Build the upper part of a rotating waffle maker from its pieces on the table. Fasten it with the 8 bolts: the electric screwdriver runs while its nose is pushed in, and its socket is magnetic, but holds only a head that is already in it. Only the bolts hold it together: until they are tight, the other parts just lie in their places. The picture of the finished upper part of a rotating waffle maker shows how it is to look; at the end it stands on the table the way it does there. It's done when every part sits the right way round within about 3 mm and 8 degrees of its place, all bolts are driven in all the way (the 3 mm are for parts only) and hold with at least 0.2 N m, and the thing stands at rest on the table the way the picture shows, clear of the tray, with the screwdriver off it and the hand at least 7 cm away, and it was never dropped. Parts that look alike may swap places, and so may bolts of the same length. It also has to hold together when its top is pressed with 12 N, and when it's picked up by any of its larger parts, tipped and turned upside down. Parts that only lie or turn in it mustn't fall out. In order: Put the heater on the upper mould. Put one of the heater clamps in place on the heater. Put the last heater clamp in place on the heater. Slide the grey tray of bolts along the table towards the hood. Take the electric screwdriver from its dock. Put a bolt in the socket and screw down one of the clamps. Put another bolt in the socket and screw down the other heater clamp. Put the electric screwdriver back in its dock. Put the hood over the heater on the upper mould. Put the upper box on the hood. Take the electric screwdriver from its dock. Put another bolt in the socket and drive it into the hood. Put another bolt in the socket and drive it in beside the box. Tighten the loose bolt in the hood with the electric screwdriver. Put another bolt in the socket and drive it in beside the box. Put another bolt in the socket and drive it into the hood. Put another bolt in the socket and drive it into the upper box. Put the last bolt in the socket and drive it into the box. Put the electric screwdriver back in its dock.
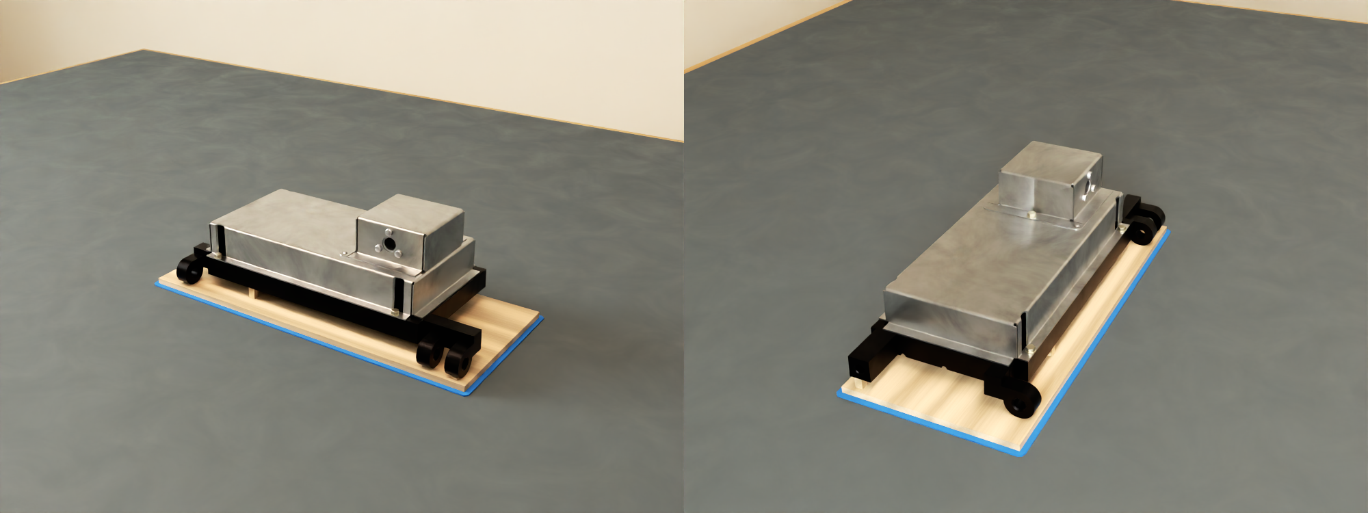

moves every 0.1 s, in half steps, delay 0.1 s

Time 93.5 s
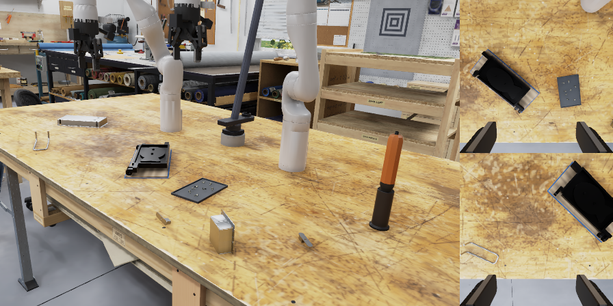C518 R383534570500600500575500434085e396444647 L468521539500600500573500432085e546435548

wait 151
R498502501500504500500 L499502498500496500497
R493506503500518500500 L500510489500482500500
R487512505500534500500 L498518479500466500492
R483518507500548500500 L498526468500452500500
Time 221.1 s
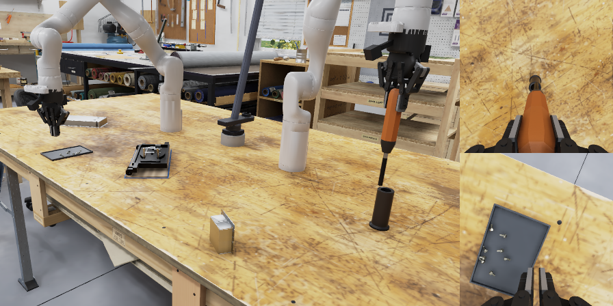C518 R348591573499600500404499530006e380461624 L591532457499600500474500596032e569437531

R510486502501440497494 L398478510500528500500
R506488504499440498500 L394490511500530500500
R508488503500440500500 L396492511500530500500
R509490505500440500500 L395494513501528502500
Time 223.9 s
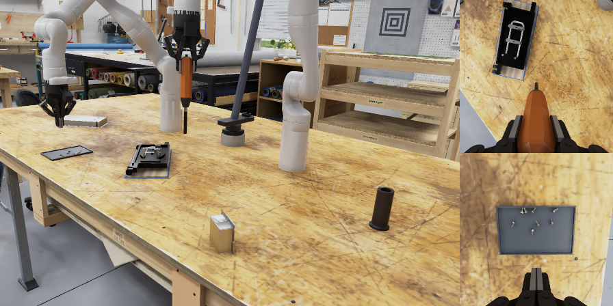C518 R352584575499600500433500426000e374460636 L467526536500600500596500527032e545436542

L477498592502526499500
L483498574503520501500
L491498551501514502500
L498498527500508500500
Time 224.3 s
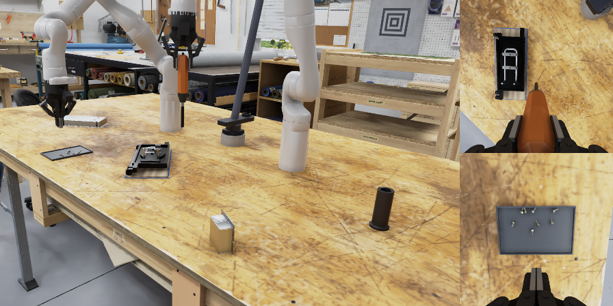C518 R352584575499600500433500426000e374460636 L464526551500600501599500513032e541436542

L500496511500504500500
hold
hold
hold
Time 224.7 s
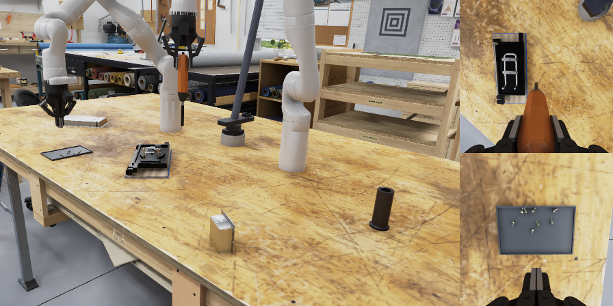C518 R352584575499600500433500426000e374460636 L464526553500600501600500510032e541436542

hold
L500498500
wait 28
R503502501
R512506504500510500500
R524508505500524500500
R535512505500534500500
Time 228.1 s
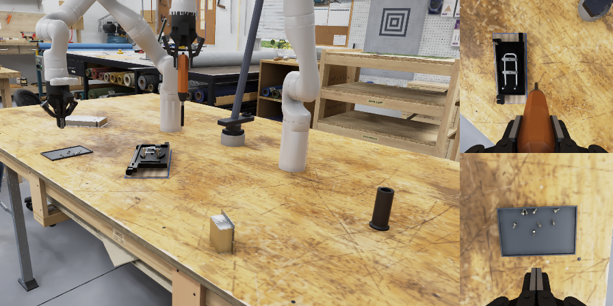C518 R355585576500600500427500432000e376459635 L464526553500600501600500510032e541436542

R540518507500538500500
R542528508500540500500
R542532508498538501514
R533530506498528501508
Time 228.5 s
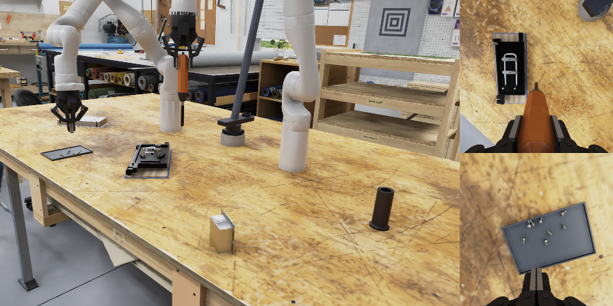C518 R364591577500600500411500455000e381457631 L464526553500600501600500510032e541436542

R521526504500520500500
R512526504500514500500
R512528502500510500500
R507526501500506500500
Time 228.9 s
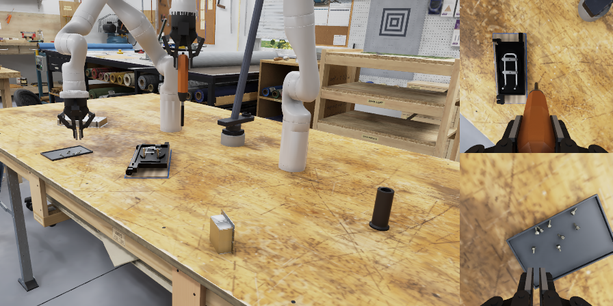C518 R367597578500600500406500466006e382458628 L464526553500600501600500510032e541436542

R507526501500504500500
R505526502
R502522499
R499512498
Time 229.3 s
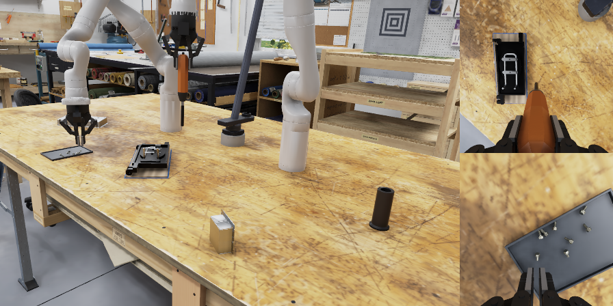C518 R368602578500600500405500468006e381460625 L464526553500600501600500510032e541436542

hold
hold
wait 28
R500502500
R498506501
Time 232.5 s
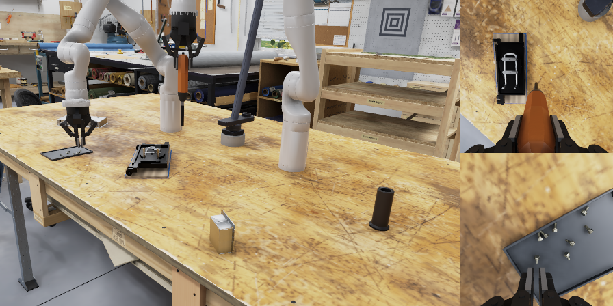C518 R368602578500600500405500468006e381461624 L464526553500600501600500510032e541436542

R498510501
R498510501
R500506500
R500504500
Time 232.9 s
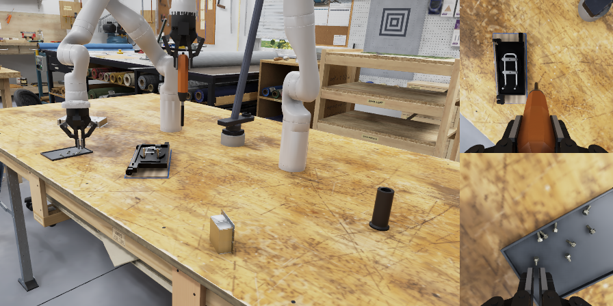C518 R368604578500600500405500468006e380462624 L464526553500600501600500510032e541436542

hold
R500500500
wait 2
R500504500
R500508500
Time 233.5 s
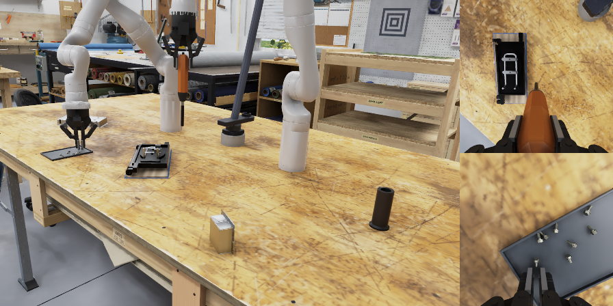C518 R368605578499600500405499468006e380462623 L464526553500600501600500510032e541436542

R502510499
R502510499
R500500500
hold
hold
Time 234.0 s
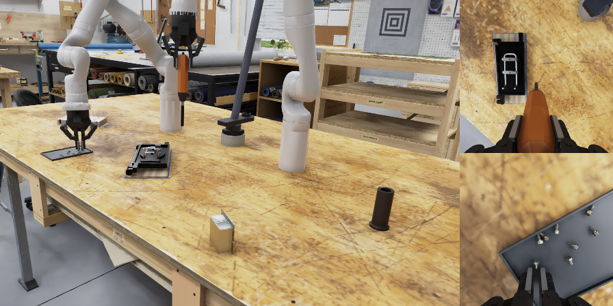C518 R368606578500600500405500468006e380462623 L464526553500600501600500510032e541436542

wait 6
R502498499
R501498497
R502498495
R502500495
R502502495
R500504496
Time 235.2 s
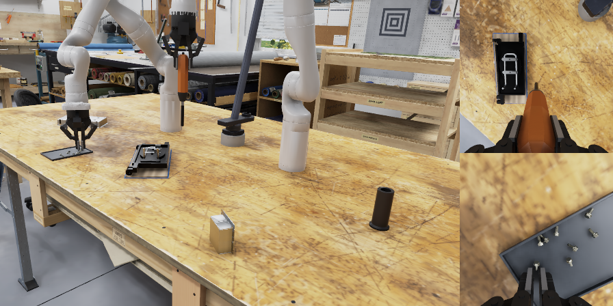C518 R368605577500600500405500468006e380462622 L464526553500600501600500510032e541436542

hold
R500502500
R500502500500500500495
hold
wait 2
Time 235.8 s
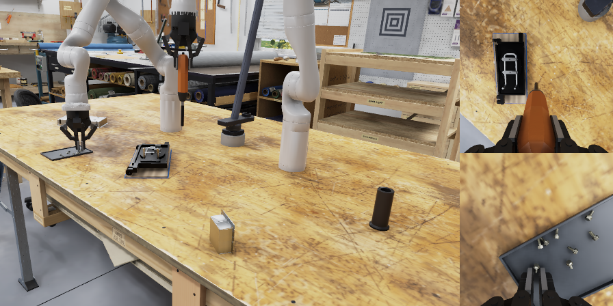C518 R368606577500600500405500468002e380463622 L464526553500600501600500510032e541436542

hold
hold
hold
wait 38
R501492502 L500488500
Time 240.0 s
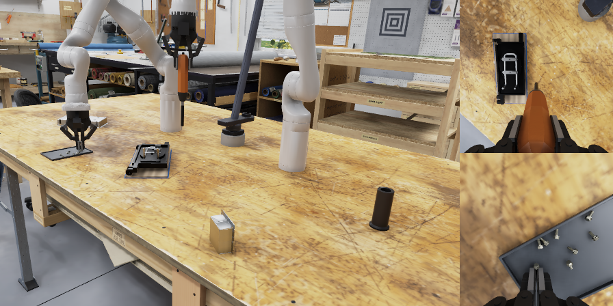C518 R368606577500600500405500468002e380463622 L464526553500600501600500510032e541436542

R503476503499500498500 L499474503
R509456505495496493500 L489466520
R521442513491490484500 L475472543
R533440521487484475500 L461484564
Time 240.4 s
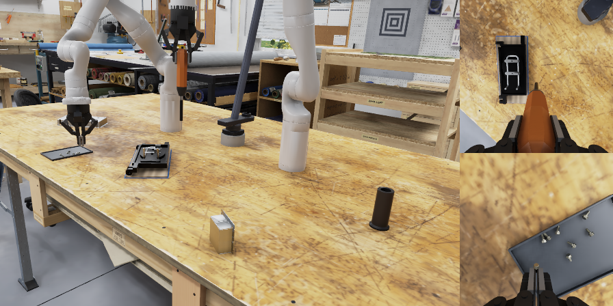C518 R371598578505600497406503465002e379459630 L461521558499600501600501510032e539437542

R539444525483480470500 L452494576
R542452528480478467500 L448498584
R545456529477478466500 L449500586
R548464532475478465500 L448500584
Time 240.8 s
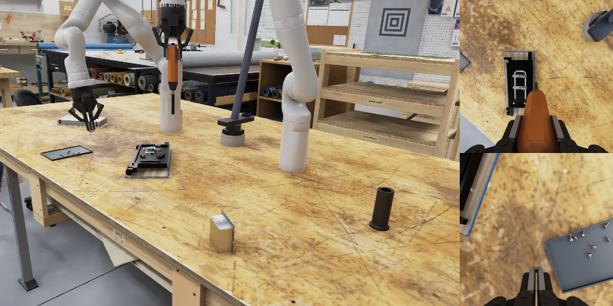C518 R378588583523596488414515451002e374457646 L452520572500600500599500510032e527440542

R551472535471478462500 L450500583
R555478538467476462500 L450498583
R557482537462476461500 L451500585
R563488541459476459500 L449502582
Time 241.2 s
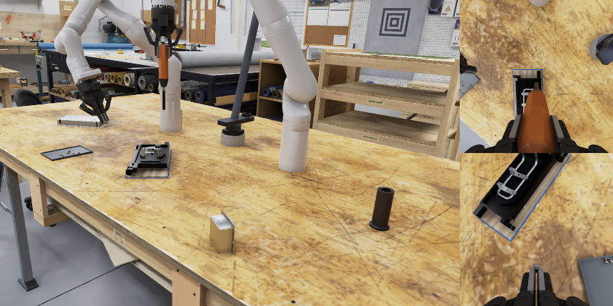C518 R390581592553581473431522431002e358468674 L440520592500600501599500510032e506448551

R566490544454476456500 L449502582
R570492549447478457500 L453500576
R573494552443480457500 L460500566
R577494555447484461500 L469502550
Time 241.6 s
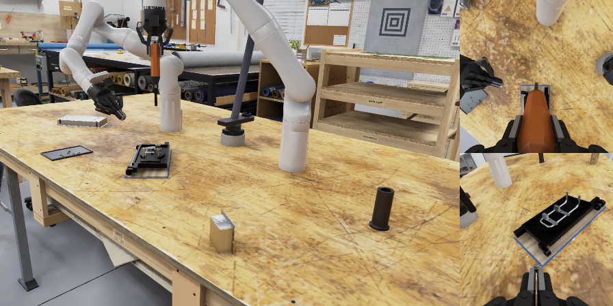C518 R404580602578548459449512415002e344499700 L430521608500600501599500510032e493457564

R579494556457488468500 L480504534
R571496551470492480500 L488506518
R555500540487496490500 L494506507
R538506530 L498504501
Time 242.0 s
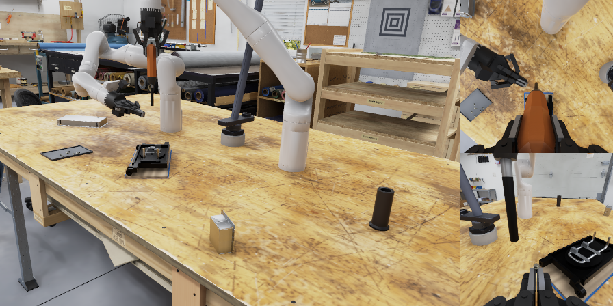C518 R418579612586525456454499411002e343521715 L427522613500600501600500510032e490460568

R526510520500500500500 L502504499
R515510511 L502502499
R510508502 L500500500
R507504497
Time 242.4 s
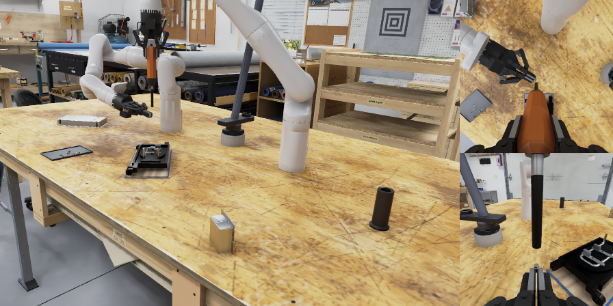C518 R423581616586524456454499411002e345524719 L427524613500600501600500510032e490460568

R507502497
hold
R502502499
hold
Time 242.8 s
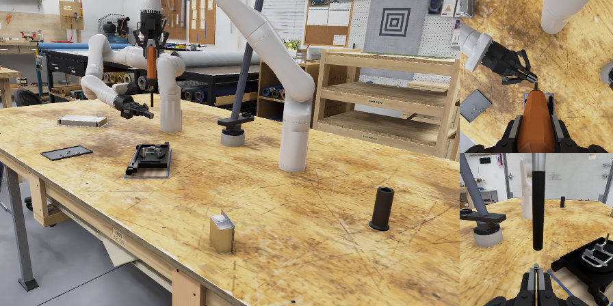C518 R424581615586524456455499411002e345525718 L427524613500600501600500510032e490460568

R502500499
hold
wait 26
L503500501
L503504501
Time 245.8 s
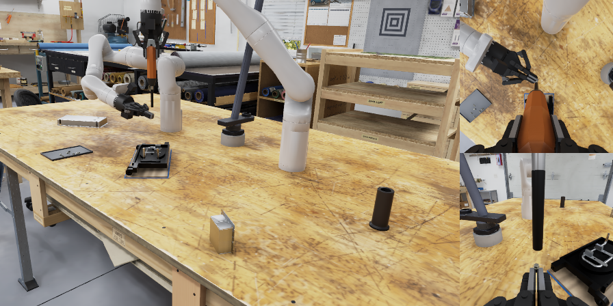C518 R424581615586524456455499411002e344525718 L427524613500600501600500510032e490460568

L503508501
L500510500
L501512502
L500510500
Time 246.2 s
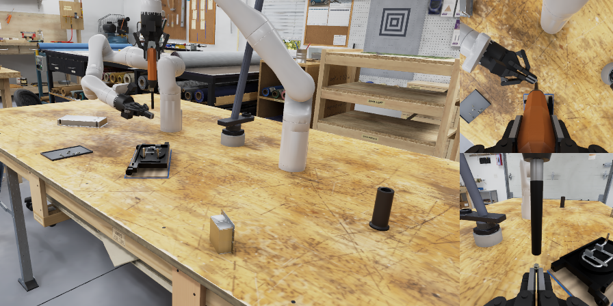C518 R424581615586524456455499411002e344525718 L427526613500600501599500510032e490460567

L502508499
R500498500 L501506497
L500506500
L500506500
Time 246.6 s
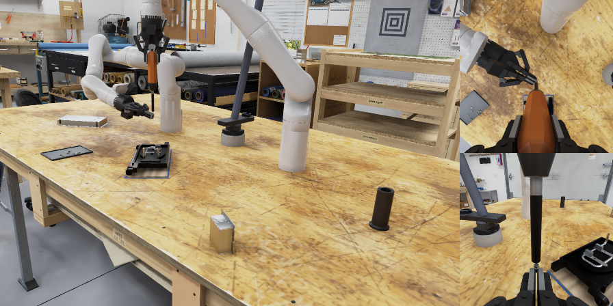C518 R424581615586524456455499411002e345525718 L427529613500600501600500510032e490459566

L500506500
L500508500
L500512500
R502498499498500496500 L500516500
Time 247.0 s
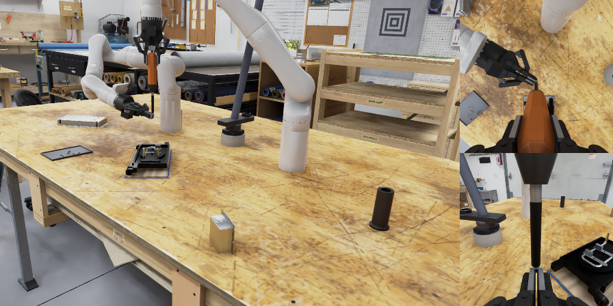C518 R424582615586525456454499411002e345524718 L427530613499600501600501510032e490459566

R502498499497500493500
R502496499495500489500
R502496499493500488500 L500508500
R501498497494500490500
